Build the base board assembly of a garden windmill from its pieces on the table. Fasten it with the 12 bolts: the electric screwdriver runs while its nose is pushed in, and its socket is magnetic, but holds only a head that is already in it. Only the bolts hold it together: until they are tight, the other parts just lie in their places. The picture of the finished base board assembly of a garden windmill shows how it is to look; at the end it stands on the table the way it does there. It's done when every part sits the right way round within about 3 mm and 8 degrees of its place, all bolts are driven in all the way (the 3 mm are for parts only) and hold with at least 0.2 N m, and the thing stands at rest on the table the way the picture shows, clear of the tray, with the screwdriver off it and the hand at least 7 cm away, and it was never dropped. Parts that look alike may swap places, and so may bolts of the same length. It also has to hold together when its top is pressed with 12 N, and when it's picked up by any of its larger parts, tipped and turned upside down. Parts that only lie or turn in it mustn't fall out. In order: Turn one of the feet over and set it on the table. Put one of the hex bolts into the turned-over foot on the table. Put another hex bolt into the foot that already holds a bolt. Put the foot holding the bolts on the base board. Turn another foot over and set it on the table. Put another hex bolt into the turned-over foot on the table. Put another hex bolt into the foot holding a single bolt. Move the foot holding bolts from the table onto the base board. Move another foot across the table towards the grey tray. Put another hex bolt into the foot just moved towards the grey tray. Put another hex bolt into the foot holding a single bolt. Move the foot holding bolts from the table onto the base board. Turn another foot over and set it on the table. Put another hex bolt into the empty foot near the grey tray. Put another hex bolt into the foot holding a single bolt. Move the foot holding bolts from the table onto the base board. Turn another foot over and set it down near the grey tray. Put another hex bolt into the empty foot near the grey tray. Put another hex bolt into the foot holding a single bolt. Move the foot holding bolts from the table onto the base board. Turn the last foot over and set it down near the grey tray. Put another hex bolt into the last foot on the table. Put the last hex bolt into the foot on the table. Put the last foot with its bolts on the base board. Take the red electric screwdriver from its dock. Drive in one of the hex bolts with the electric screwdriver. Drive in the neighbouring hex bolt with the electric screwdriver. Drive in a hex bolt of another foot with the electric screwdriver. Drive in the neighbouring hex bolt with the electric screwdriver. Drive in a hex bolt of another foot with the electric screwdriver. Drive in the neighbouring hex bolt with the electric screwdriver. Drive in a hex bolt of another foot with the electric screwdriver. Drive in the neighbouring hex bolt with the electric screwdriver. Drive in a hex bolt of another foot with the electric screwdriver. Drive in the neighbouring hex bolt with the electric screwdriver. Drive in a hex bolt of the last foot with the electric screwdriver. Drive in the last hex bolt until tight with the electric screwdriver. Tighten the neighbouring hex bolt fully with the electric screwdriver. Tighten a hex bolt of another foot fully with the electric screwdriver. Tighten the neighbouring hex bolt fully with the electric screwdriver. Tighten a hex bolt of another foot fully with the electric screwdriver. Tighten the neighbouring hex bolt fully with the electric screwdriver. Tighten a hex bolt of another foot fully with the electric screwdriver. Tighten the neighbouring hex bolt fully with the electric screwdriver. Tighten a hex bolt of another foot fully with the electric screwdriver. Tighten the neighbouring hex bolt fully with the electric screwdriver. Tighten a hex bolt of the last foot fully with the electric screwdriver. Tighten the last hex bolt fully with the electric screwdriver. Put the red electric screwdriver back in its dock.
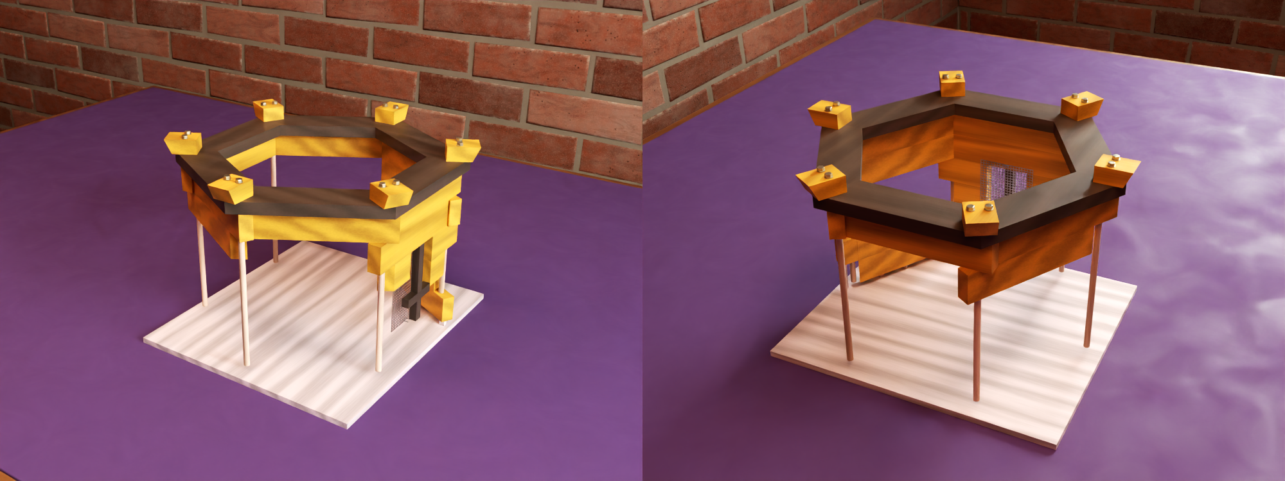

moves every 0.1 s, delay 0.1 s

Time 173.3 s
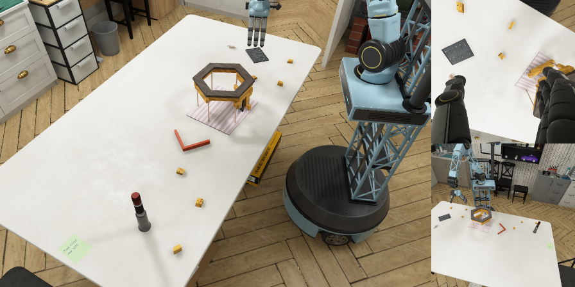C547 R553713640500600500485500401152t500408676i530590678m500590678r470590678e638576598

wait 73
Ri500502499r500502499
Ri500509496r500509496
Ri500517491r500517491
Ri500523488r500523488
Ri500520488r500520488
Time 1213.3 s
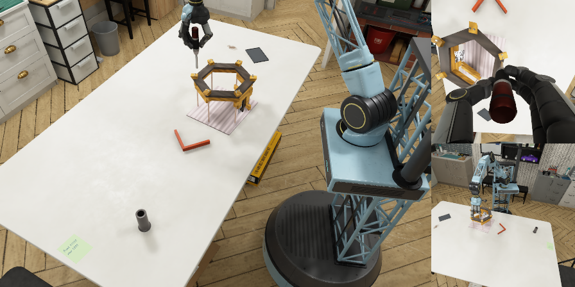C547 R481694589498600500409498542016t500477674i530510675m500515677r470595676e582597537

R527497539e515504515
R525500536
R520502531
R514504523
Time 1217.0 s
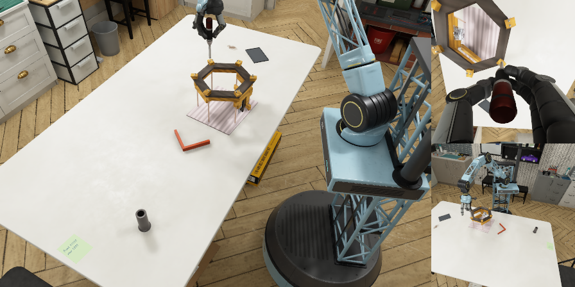C547 R495696610498600499409498542015t500477674i530510675m500515677r470595676e589600546

R501503500
R501502500
R500501500
R500501500
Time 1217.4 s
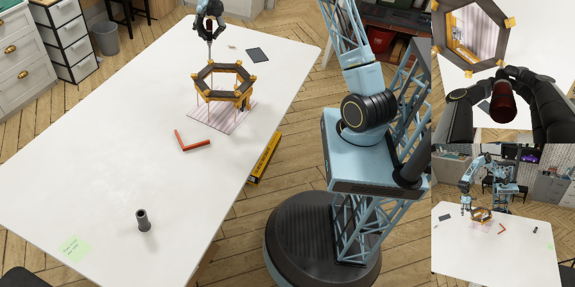C547 R495698611497600500409498542015t500477674i530510675m500515677r470595676e589601546

R500501499
hold
hold
R500500500
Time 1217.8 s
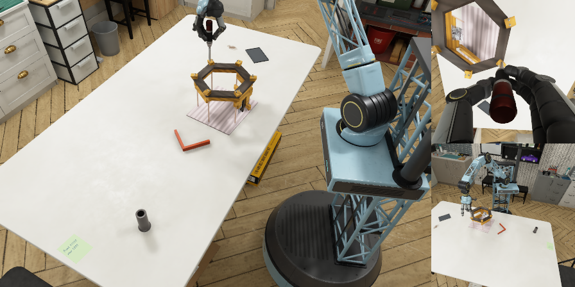C547 R495699610497600500409498542015t500477674i530510675m500515677r470595676e589601546

hold
R501500499
R501501499
hold
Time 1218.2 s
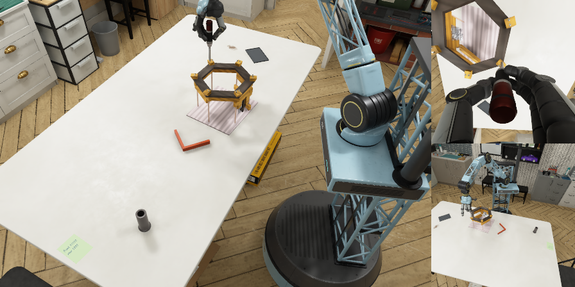C547 R495699610497600500409498542015t500477674i530510675m500515677r470595676e589601546

hold
hold
R500501500
hold
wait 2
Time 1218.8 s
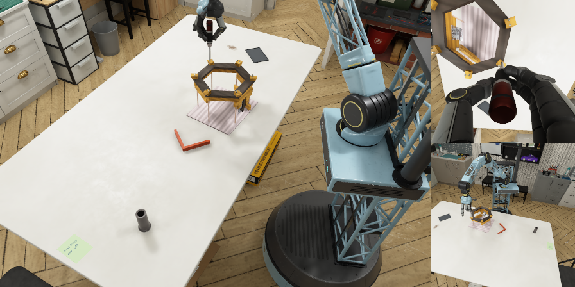C547 R495699610497600499409497542015t500477674i530510675m500515677r470595676e589601546

hold
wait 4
R500502500
R500503500
R500504500
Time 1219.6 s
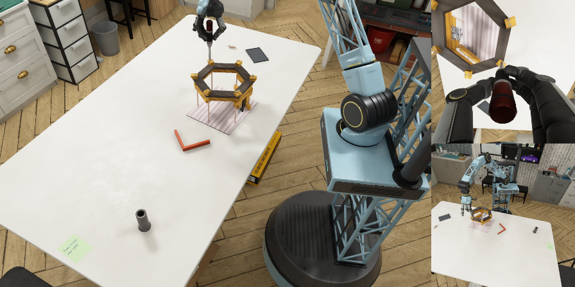C547 R495699610497600499409497542015t500477674i530510675m500515677r470595676e589601546

R500504499
R500504499
R500504500
hold
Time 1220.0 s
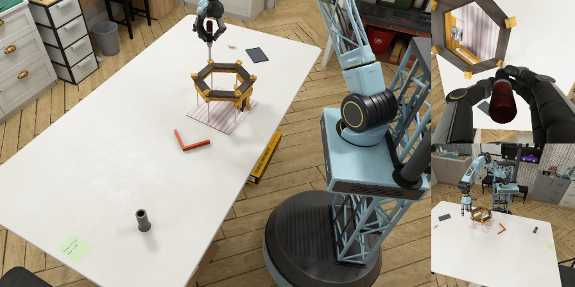C547 R495700610497600499409497542015t500477674i530510675m500515677r470595676e589601546

R500504500
hold
R500504500
hold
